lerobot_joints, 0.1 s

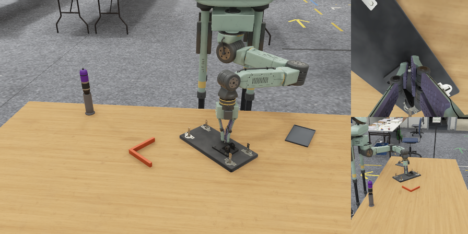R joints -54 87 84 115 -86 -95 -67, 691 -27 44, 8 0 -100, -10 99 0, 5. Torso joints 602. Base. Camera 1839 -107 788, -86 -9 -50, -10 99 -1
{"j1.pos": -53.5, "j2.pos": 87.1, "j3.pos": 83.8, "j4.pos": 115.0, "j5.pos": -85.6, "j6.pos": -94.8, "j7.pos": -66.9, "grip.pos": 4, "t1.pos": 602.1, "forward.pos": 0.0, "left.pos": 0.0, "turn_left.pos": 0.0}

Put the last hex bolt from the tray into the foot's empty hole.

{"j1.pos": -53.5, "j2.pos": 87.0, "j3.pos": 83.9, "j4.pos": 115.0, "j5.pos": -85.6, "j6.pos": -94.8, "j7.pos": -66.9, "grip.pos": 0, "t1.pos": 602.1, "forward.pos": 0.0, "left.pos": -0.1, "turn_left.pos": 0.0}
